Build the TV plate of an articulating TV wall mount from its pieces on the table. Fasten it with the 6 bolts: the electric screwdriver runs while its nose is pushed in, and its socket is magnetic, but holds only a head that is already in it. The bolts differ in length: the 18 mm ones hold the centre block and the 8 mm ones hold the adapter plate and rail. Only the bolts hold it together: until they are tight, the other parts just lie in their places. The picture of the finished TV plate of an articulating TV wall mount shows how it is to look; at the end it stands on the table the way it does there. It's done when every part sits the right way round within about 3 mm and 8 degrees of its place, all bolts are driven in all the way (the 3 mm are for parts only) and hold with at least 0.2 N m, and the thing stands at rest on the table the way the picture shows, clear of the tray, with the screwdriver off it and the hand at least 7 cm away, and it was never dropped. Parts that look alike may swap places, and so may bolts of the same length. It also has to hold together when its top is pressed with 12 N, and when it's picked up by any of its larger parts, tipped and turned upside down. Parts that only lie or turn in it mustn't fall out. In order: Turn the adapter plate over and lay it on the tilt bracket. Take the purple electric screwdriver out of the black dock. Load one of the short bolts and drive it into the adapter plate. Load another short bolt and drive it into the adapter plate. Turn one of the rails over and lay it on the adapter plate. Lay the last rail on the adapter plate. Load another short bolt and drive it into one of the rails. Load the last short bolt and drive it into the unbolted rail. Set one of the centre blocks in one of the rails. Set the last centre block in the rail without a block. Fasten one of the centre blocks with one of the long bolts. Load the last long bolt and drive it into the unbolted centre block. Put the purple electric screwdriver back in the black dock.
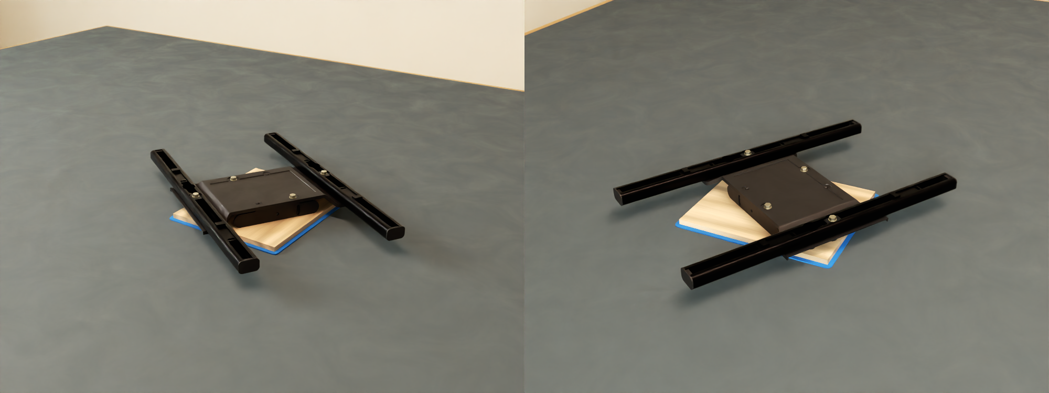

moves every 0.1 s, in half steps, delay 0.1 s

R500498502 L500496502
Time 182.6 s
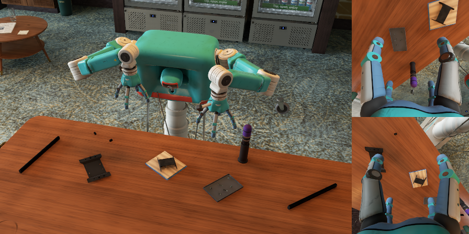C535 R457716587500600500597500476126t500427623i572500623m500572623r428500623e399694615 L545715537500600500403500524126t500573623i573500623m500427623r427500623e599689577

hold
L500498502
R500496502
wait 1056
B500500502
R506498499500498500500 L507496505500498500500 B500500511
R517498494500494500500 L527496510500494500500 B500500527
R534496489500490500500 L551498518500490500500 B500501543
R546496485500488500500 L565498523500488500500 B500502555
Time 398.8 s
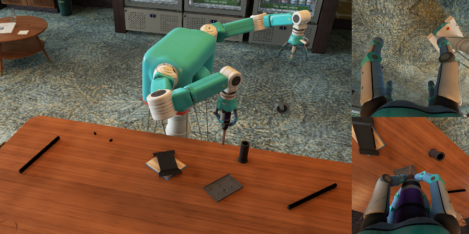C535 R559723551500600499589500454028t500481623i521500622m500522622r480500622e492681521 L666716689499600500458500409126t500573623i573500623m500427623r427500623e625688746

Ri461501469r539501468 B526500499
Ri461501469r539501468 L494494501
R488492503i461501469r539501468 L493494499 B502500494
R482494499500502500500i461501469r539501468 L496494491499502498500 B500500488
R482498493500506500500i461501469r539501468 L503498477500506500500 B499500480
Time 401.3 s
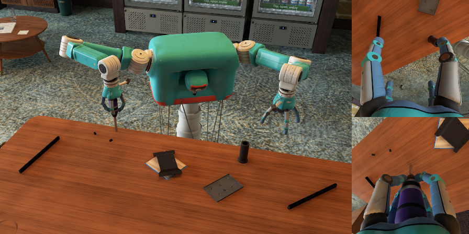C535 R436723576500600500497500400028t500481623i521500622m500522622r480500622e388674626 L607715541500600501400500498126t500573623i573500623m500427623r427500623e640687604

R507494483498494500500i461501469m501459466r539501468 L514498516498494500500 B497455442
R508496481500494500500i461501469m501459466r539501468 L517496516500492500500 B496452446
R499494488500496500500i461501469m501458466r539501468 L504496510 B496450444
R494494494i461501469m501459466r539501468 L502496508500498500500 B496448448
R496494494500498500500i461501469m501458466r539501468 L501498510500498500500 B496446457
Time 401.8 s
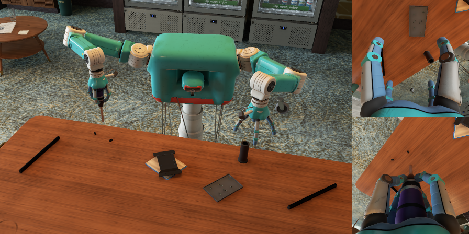C535 R420723594500600500479500402028t500481623i521500622m500522622r480500622e384675657 L582715527500600500401500517126t500573623i573500623m500427623r427500623e627687577

R504496479500494500500i461501469m501459466r539501468 L519496512500494500500 B496443472
R512494470500492502500i461501469m501459466r539501468 L534498513500492500500 B496441474
R505494481500494502500i461502469m501458466r539501467 L522498512500494500500 B495440475
R500496488500496500500i461502469m501458466r539501467 L510496510500496500500 B495438486
R507494486500494500500i461502469m501458466r539502467 L521494512500494500500 B495438484
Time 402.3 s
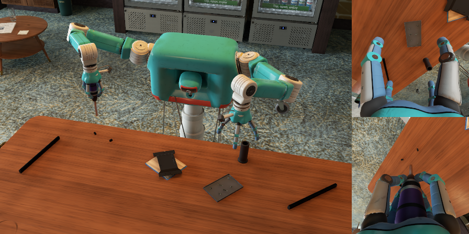C535 R411723605500600500469500405028t500481623i520500622m500522622r480500622e385677673 L565715521501600500404500527126t500573623i573500623m500427623r427500623e618688562

R506492499498498500500i461502469m501458466r539502468 L513494512500498500500 B495438478
R496496509i461502469m501458466r539502468 L495496505 B497438480
R497498503500500500500i461502469m501458466r539502468 L497498503
R503496489500496500500i461502469m501458466r539502468 L512500505500498500500
R516494469500492500500i461502469m501458466r539502468 L539498506501492502500
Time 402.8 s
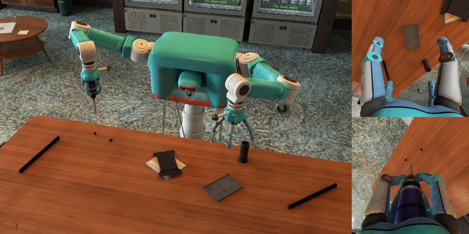C535 R409723610500600500466500406028t500481623i520500622m500522622r480500622e386678679 L560715521501600500405501531126t500573623i573500623m500427623r427500623e615688559

R518492475i461502469m501458466r539502468 L538496511500492502500
R503494503500500500500i461502469m501458466r539502468 L503496505500500500500
R485496528500506500500i461502469m501458466r539502468 L469496497500506498500
R489498523i461502469m501458466r539502468 L472496496
R503496495500498500500i461502469m501458466r539502468 L506498500500500500500
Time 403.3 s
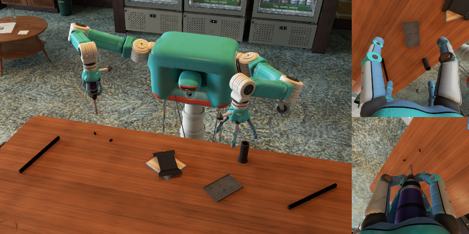C535 R410723611499600500465500406028t500481623i520500622m500522622r480500622e386678676 L560715522500600500405500530126t500573623i573500623m500427623r427500623e618688561

R516494468500492500500i461502469m501458466r539502468 L541498505501492502500
R504494505500500500500i461502469m501458466r539502468 L501496502500500500500 B500500498
R488494538500508500500i461502469m501458466r539502468 L464496494500508500500
R474498544498510500500t500529481i461502469m501458466r539502468 L443496495500512498500
R500496506500502500500i461502469m501458466r539502468 L495496497498502501500
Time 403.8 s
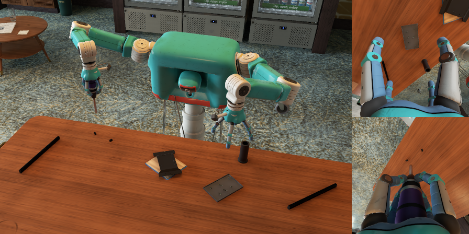C535 R408724613500600500464500407028t500482623i520500622m500522622r480500622e386678680 L557715521501600501405500532126t500573623i573500623m500427623r427500623e614688559

R516488483501496502500i461502469m501458466r539502468 L530500504500496500500
R510494483500496500500i461502469m501458466r539502468 L522496506500496500500
R498498494i461502469m501459466r539502467 L505494505500498500500
R499494498i461502469r539502467 L503496503
Ri461502469m501458466r539502467
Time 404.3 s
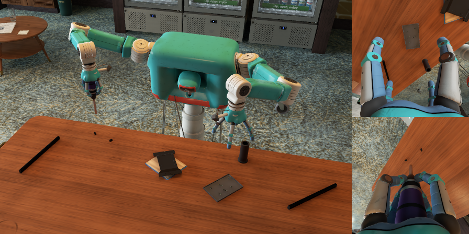C535 R409723610500600501465500406028t500482623i520500622m500522622r480500622e386679678 L560715521501600501405501531126t500573623i573500623m500427623r427500623e616688558

Ri461502469m501458466r539502467
R501496502i461502469m501458466r539502467
Ri461502469r539502467
Ri461502469r539502467
Ri461502469r539502467
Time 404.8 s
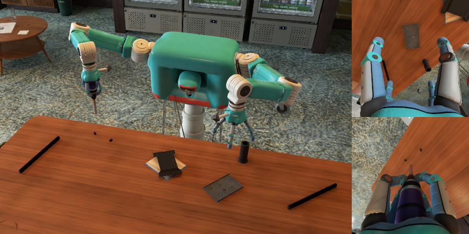C535 R410723610500600500465500406028t500482623i520500622m500522622r480500622e386679678 L560715521501600501405500531126t500573623i573500623m500427623r427500623e616688558

Ri461502469r539502467
Ri461502469r539502467
Ri461502469r539502467
Ri461502469r539502467
Ri461502469r539502467
Ri461502469r539502467
Ri461502469r539502467
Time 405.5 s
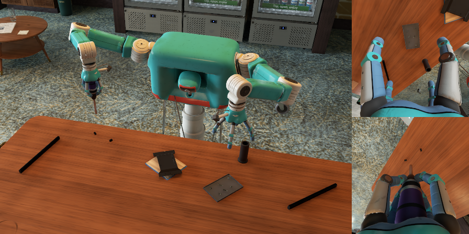C535 R410723610500600500465500406028t500482623i520500622m500522622r480500622e386679678 L560715521501600501405500531126t500573623i573500623m500427623r427500623e616688558

Ri461502469r539502467
Ri461502469r539502467
Ri461502469r539502467
Ri461502469r539502467
Ri461502469r539502467
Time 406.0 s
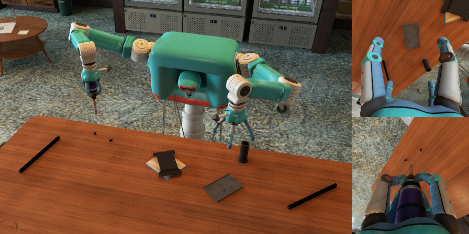C535 R410723610500600500465500406028t500482623i520500622m500522622r480500622e386679678 L560715521501600501405500531126t500573623i573500623m500427623r427500623e616688558

Ri461502469r539502467
Ri461502469r539502467
Ri461502469r539502467
Ri461502469r539502467
Ri461503469r539502467
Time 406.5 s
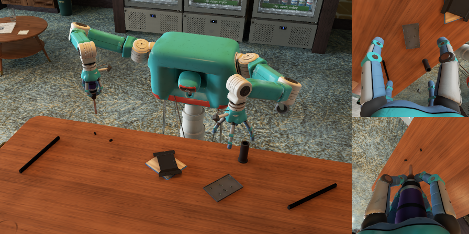C535 R410723610500600500465500406028t500482623i520500622m500522622r480500622e386679678 L560715521501600501405500531126t500573623i573500623m500427623r427500623e616688558

Ri461503469r539502467
Ri461503469r539502467
Ri461503469r539502467
Ri461503469r539502467
Ri461503469r539503467 Li503500499r497500499
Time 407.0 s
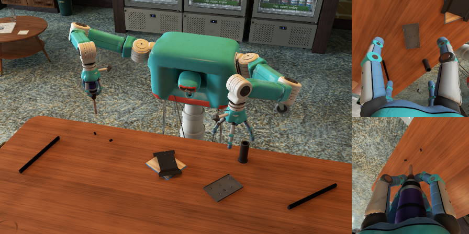C535 R410723610500600500465500406028t500482623i520500622m500522622r480500622e386679678 L560715521501600501405500531126t500573623i573500623m500427623r427500623e616688558

Rt500528481i461503469r539503467 Li511500495r489500495
Ri461503469r539503467 Li514500492r486500492
Ri461503469r539503467 Li518500488r482500488
Ri461503469r539503467
Ri461503469r539503467 Li510500493r490500493
